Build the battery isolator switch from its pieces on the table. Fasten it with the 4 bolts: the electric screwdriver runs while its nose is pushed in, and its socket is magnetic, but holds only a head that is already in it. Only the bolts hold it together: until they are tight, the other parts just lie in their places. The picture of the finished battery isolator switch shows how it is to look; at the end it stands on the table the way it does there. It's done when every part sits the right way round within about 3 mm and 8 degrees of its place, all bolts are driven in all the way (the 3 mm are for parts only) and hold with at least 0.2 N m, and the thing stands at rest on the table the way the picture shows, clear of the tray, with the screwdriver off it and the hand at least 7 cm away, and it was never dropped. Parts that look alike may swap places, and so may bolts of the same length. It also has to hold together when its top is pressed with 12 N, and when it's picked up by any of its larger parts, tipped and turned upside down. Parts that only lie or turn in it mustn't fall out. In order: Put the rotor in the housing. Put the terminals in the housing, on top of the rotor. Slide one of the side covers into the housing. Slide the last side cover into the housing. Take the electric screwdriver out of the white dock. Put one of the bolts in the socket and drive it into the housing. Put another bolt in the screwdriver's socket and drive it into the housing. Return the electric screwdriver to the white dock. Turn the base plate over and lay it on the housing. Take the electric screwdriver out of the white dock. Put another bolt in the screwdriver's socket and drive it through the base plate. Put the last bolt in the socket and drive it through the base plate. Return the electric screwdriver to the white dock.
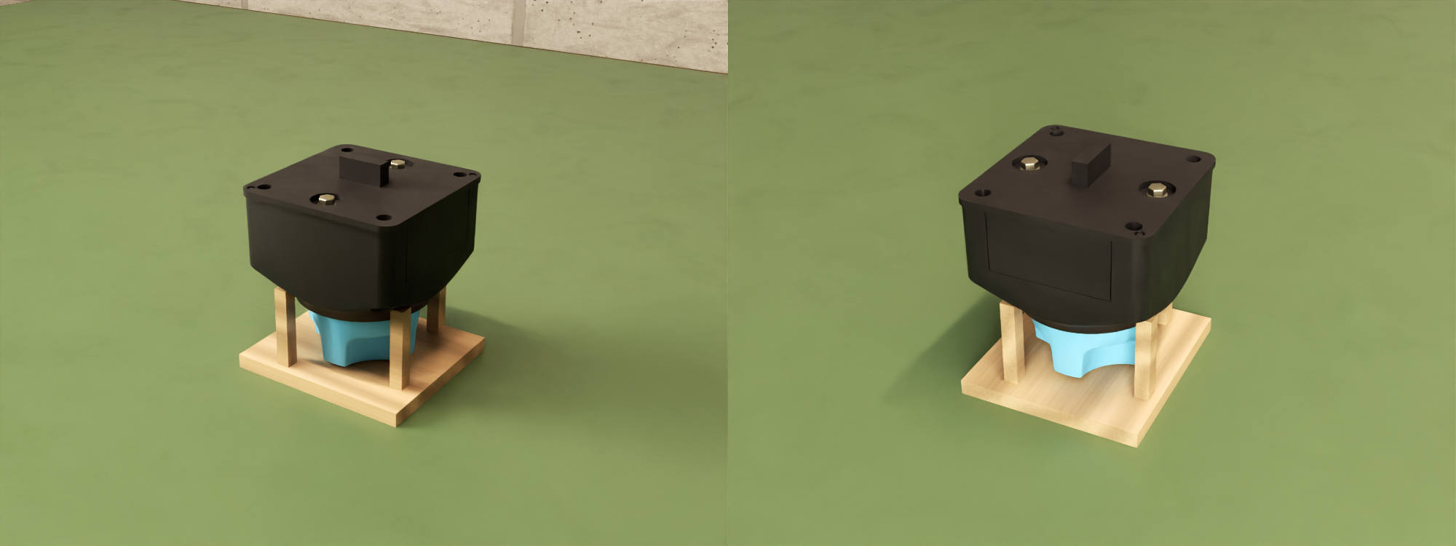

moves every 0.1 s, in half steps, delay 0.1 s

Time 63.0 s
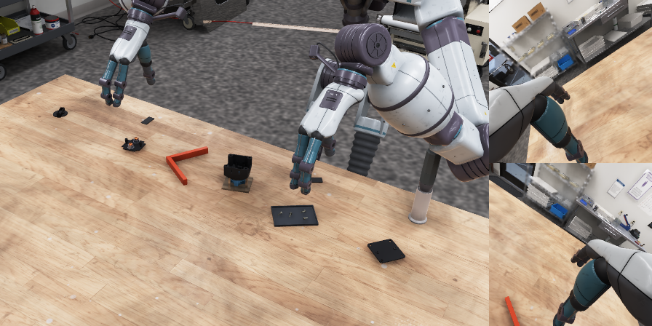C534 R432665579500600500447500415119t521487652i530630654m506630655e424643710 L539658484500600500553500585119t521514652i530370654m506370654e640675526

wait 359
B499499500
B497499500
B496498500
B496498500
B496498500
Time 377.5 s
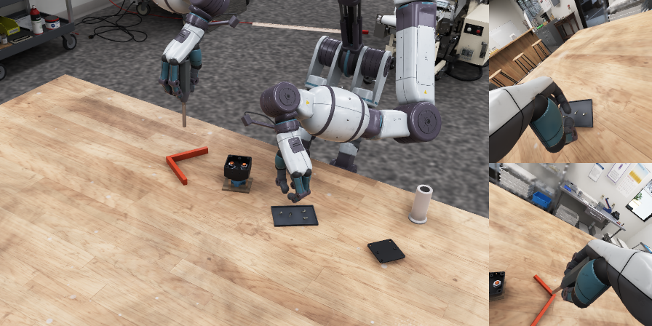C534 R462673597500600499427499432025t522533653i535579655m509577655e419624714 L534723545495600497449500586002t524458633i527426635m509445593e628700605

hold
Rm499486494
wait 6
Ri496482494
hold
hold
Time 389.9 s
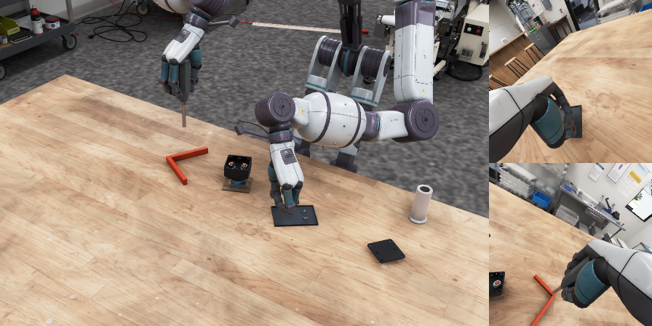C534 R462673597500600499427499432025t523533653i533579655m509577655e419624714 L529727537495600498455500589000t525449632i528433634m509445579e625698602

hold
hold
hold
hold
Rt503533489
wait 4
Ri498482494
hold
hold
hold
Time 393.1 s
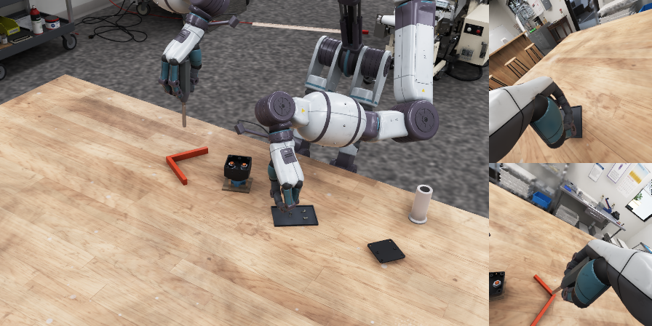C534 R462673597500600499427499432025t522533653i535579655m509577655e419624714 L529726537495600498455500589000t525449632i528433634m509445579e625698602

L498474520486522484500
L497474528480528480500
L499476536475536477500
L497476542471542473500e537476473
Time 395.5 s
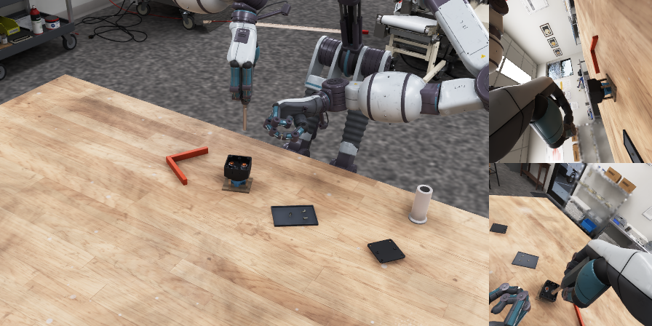C534 R506664577501600504478504403025t522533653i535579655m509577655e428622681 L530698578473521406595523478000t525449632i528433634m509445579e669657577

R591476458500466496500 L500496502496508496500
R591476458500464496500
R585480462500466498500e539492437 L500502500502502500500
R571482466500472498500m499487494
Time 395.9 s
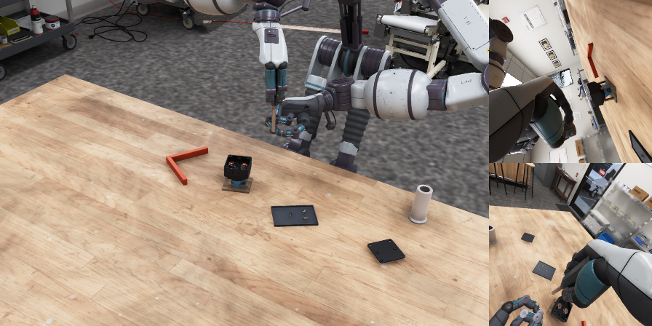C534 R522660569501600505499505400025t522533653i535579655m509577655e436621667 L530697579467518407594517470000t525449632i528433634m509445579e672653576

R549486475500480498500
R530490485500488498500
R512494494
hold
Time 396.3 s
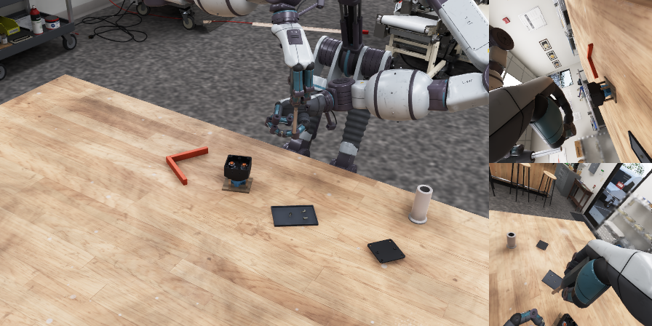C534 R536658563501600507518506402025t522533653i535579655m509577655e442619658 L530697579466519408594517469000t525449632i528433634m509445579e672653576

R500498500500500498500
hold
hold
Ri496482493
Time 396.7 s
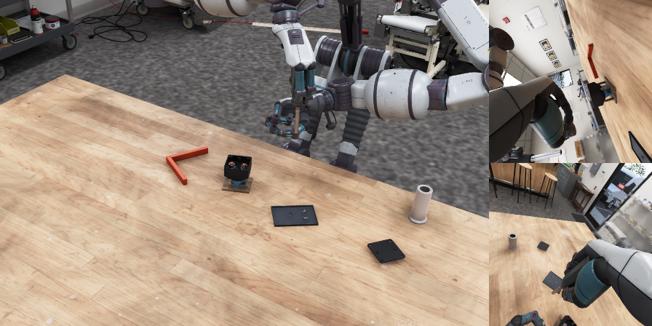C534 R537657563502600506519506402025t522533653i535579655m509577655e442620658 L530697579466519408594517469000t525449632i528433634m509445579e672653576

hold
hold
hold
Ri497482494
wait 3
Lt501497499
hold
hold
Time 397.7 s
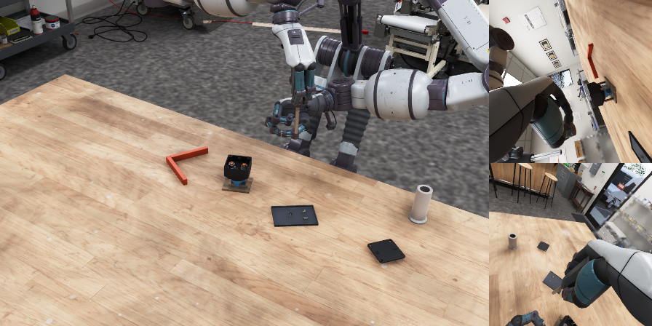C534 R537657563502600506519506402025t522533653i534579654m509577654e442620658 L530697579466519408594517469000t525449632i528433634m509445579e672653576

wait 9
Li500503499
hold
hold
hold
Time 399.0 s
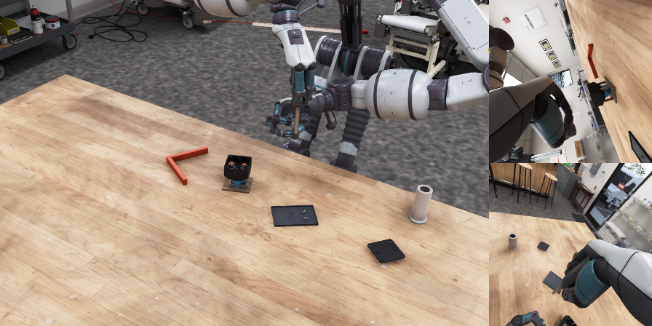C534 R537657563502600506519506402025t522533653i534579654m509577654e442620658 L530697579466519408594517469000t525449633i528433634m509445579e672653576

Rt503533489 Li501504498
hold
hold
hold
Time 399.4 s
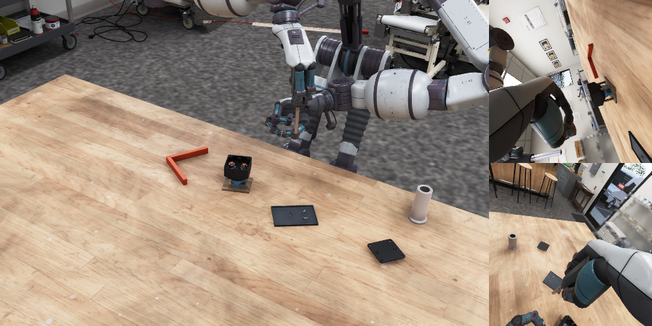C534 R537657563502600506519506402025t522533653i534579654m509577655e442620658 L530697579466519408594517469000t525449633i528434634m509445579e672653576

hold
hold
hold
hold
hold
hold
hold
hold
hold
hold
hold
hold
hold
hold
hold
hold
hold
hold
hold
hold
hold
hold
Rm499487495
hold
hold
Rt503533489
hold
hold
hold
hold
hold
hold
Rt503533489
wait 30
R498498504500502500500
R494498508500506500500
R488496518500514502500
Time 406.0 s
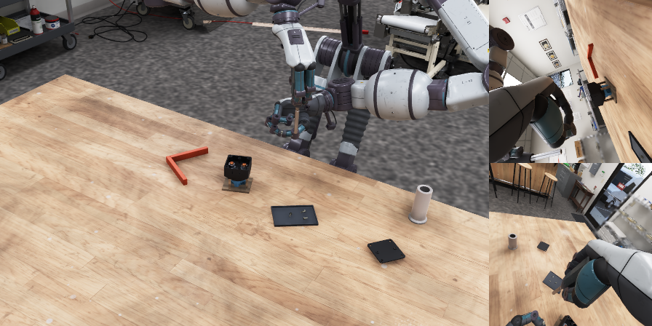C534 R537657563502600506519506402025t521533653i533579654m508577655e442620658 L530697579466519408594517469000t525449633i528434634m509445579e672653576

R481496532500526502500e486490516
R475496543500536502500
R471496551500540502500
R473500549502538502500
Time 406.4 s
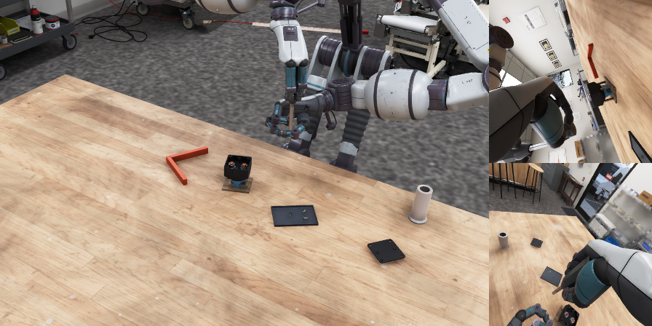C534 R533657569502600506502506400025t521533653i533579654m508577655e440619661 L530697579466519408594517469000t525449633i528434634m509445579e672653576

R479504538502530502500
R487510526502522502500e494498508
R492516514502512502500
R496518508m500487494
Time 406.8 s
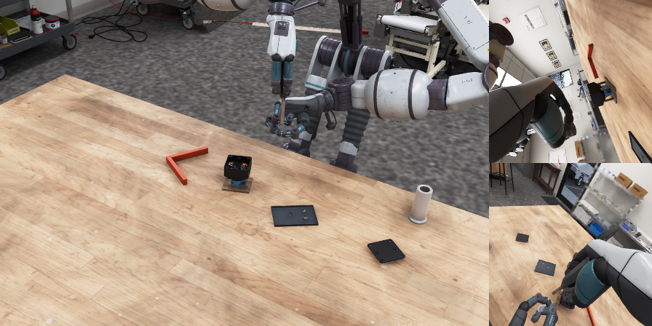C534 R528658576503600506481506402025t521533653i533579654m508577655e437619665 L530697580466519408594517469000t525449633i528434634m509445579e672653576

R500518504
R500510502500500500500
hold
Lt500496498
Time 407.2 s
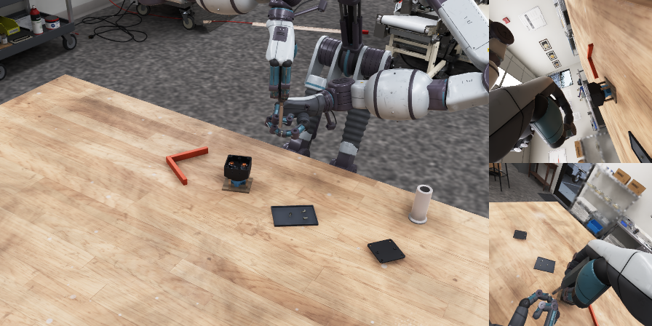C534 R528662578502600507478507403025t521533653i533579654m509577655e437621665 L530697579466519408594517469000t525449633i528434634m509445579e672652576

hold
hold
hold
hold
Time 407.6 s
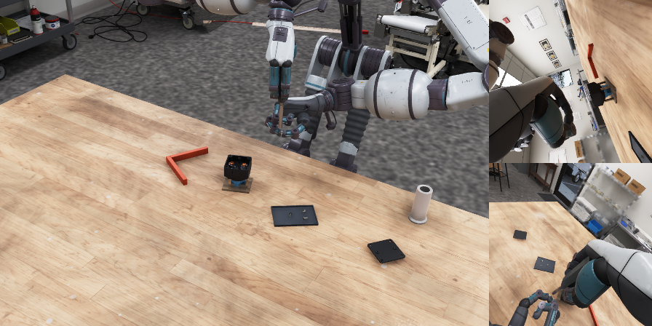C534 R528662578502600507478507403025t521533653i533579654m509577655e437621665 L530697579466519408594517469000t525449633i528434634m509445579e672652576

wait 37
R502500500
R504504502500502500500
R506510506
R508512508
R506512506
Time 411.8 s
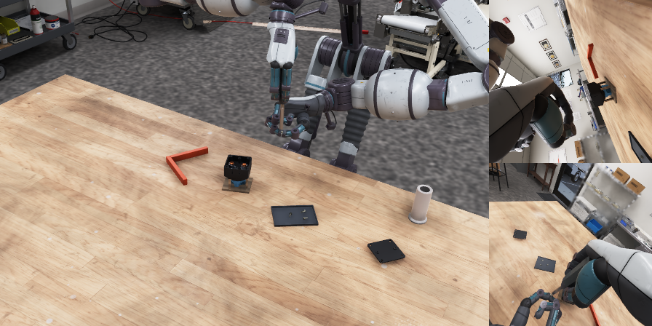C534 R528664578502600507477507403025t521533653i533579654m509577655e437622665 L530697579466519408594517469000t525449633i528434634m509445579e672652576

R504508504 L500498500
R502506502
R502504502
hold
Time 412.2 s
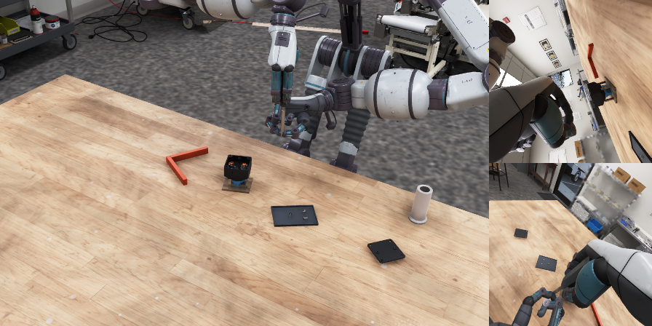C534 R529666579502600507477507403025t521533653i533579654m509577655e438623665 L530697579466519408594517469000t525449633i528434634m509445579e672652576

R500502502
hold
R500502500 Lt500497499i500503499
Lt500498499i500502499m500500501
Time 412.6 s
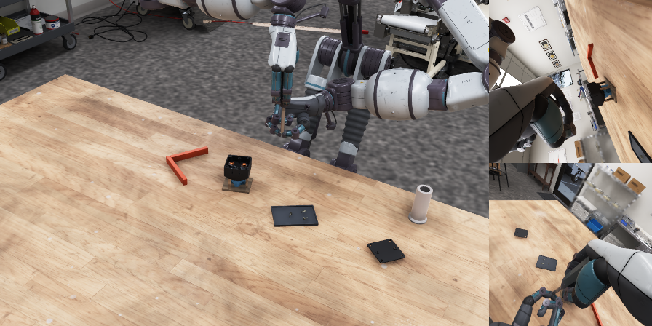C534 R529666579502600506477507403025t521533653i533579654m509577655e438624665 L530697579466519408594517469000t525449633i528434634m509445579e672652576

Lm500500502
Lm500500503
hold
Lt500497498
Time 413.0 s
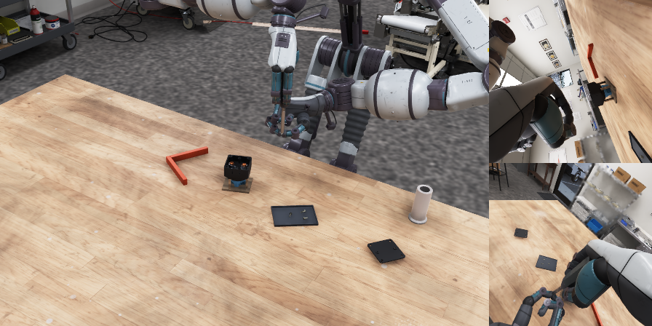C534 R529667579502600507477507403025t521533653i533579654m509577655e438624665 L530697579466518408594517469000t525450633i528434635m509445581e672652576

R500500502 Lt500496498
Li501504498m500500499
Lm500500498
R498500500500496500500t504533489 Lm500500497
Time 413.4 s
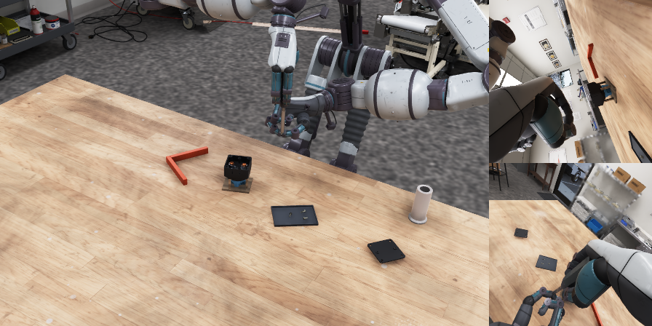C534 R529667579502600506477507403025t521533653i533579654m509577655e438624665 L530697579466518408594517469000t525450633i528434635m509445581e672652576

R498500500500490500500
R500500500500484498500e490494512
R502500500500484498500 Lt500497499i500502499
R502500500500494500500 L500500500m500500502
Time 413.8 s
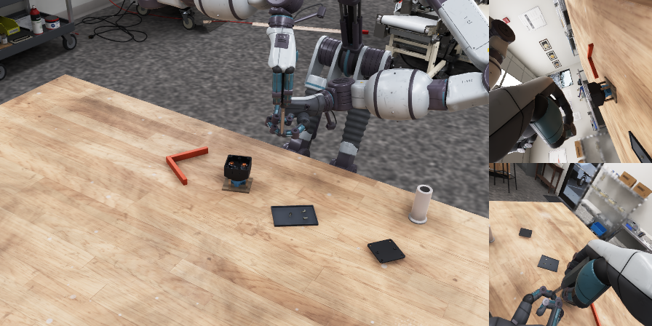C534 R529667579502600507484507401025t521533653i533579654m509577655e437624667 L530697579466519408594517469000t525450633i528434635m509445579e672652576

R502498500500508500500 Lm500500503
R502500500500520500500
R502500502500526500500 Lm500500502
R502500502500526502500
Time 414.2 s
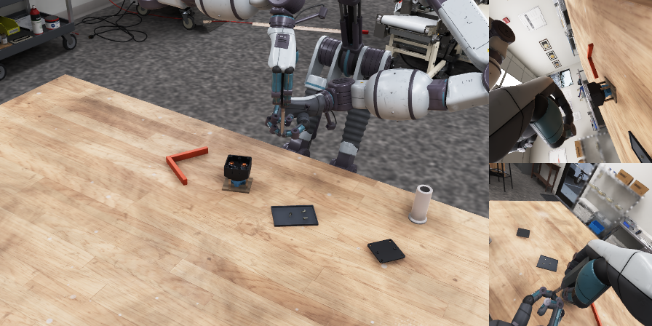C534 R529667579502600506477507403025t521533653i533579654m509577654e437624666 L530697579466518408594517469000t525450633i528434635m509445582e672653576

R500500502500522502500
R500500502500508500500 Lm500500501
R500500502500492500500 Lt500497498
R500498502500484500500e490492512 Li501503498
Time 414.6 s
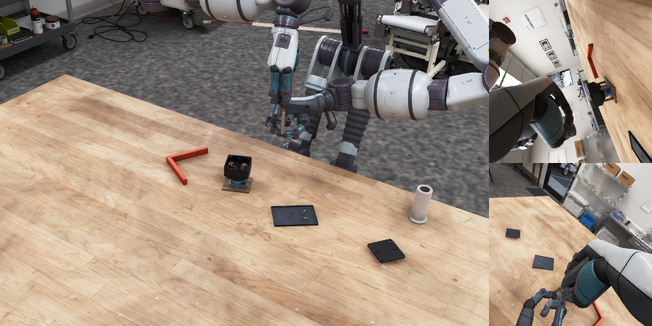C534 R529667579503600506467506406025t521533653i533579654m509577654e439625663 L530697579466518408594517469000t525450633i528434635m509445583e672653576

R500500500500484498500 Lt501496498m500500498
R500500498500490498500 Lm500500497
Lt500497498i500502499
Lm500500499
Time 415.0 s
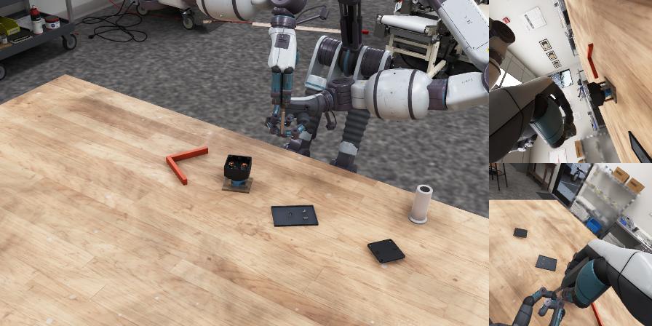C534 R529667579502600506476506403025t521533653i533579654m509577654e438624665 L530697579466518408594517469000t525450633i528434635m509445581e672652576

Lm500500502
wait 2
Lm500500501
R500498502
R500496502
R500492502
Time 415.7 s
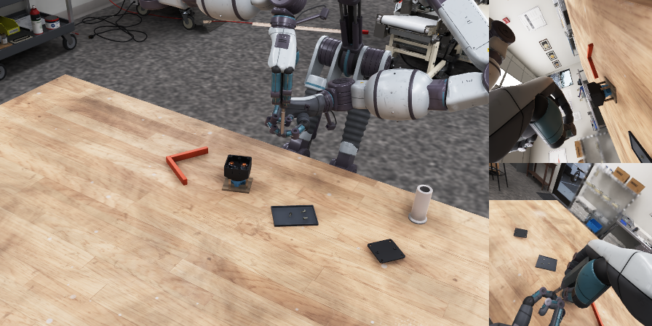C534 R529667579502600506476507403025t521533653i533579654m509577654e438624665 L530697579466518408594517469000t525450633i528434635m509445582e672652576

R500486500
R500482498
R498480496
R496484494
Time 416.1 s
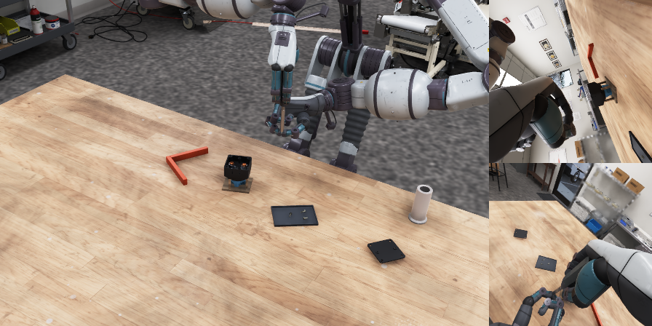C534 R529665579502600506476506403025t521533653i533579654m509577654e438623665 L530697579466518408594517469000t524449632i528434635m509445583e672652576

R494488494
R494492496 Lt500497499i500503499m500500499
R500498502 Lt501496498i501503498m500500498
Lm500500497
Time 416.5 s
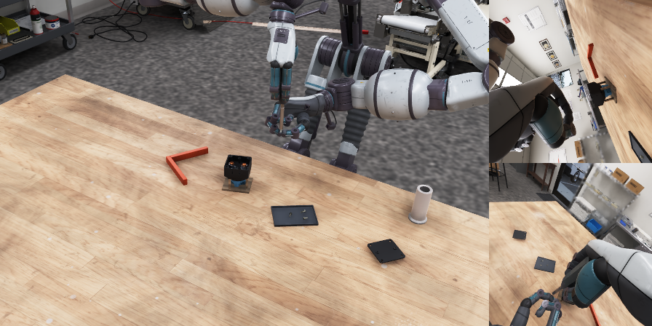C534 R528663578502600506476506403025t521533653i533579654m509577654e437622665 L530697579466519408594517469000t524449632i528434635m509445583e672652576

R504500502
Lm500499498
hold
hold
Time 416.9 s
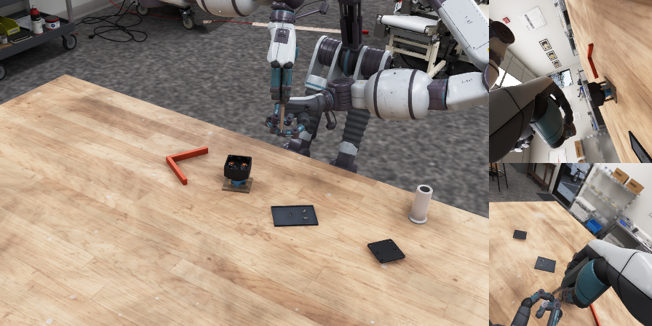C534 R529664579503600506476506403025t521533653i533579654m509577654e437622665 L530697579466519408594517469000t525449632i528434635m509445580e672652576

hold
hold
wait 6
Rm499487495
hold
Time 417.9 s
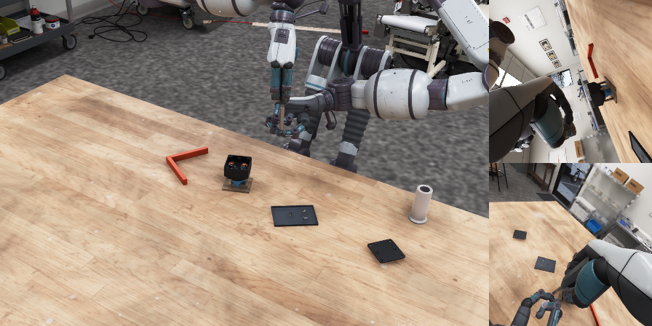C534 R529664579503600506476506403025t521533653i533579654m509577654e437622665 L530697579466519408594517469000t525449632i528434635m509444579e672652576

hold
hold
hold
hold
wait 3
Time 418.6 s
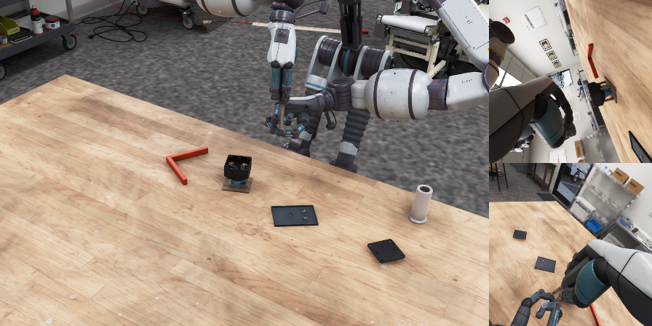C534 R529664579503600506476506403025t521533653i533579654m508577655e437622665 L530697579466519408594517469000t525449632i528434635m509444579e672652576

hold
hold
Rt503533489
hold
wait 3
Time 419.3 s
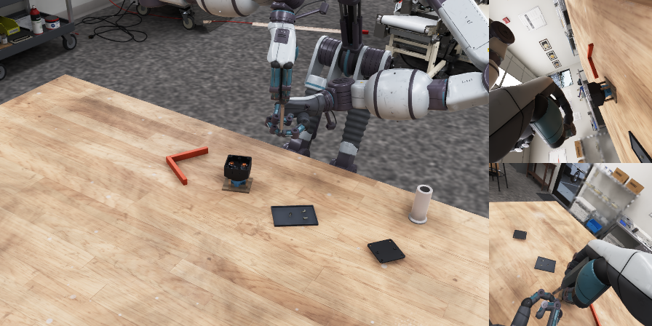C534 R529664579503600506476506403025t521533653i533579654m508577655e437622665 L530697579466519408594517469000t525449632i528434635m509444579e672652576

hold
hold
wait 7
R500494500
R498490498
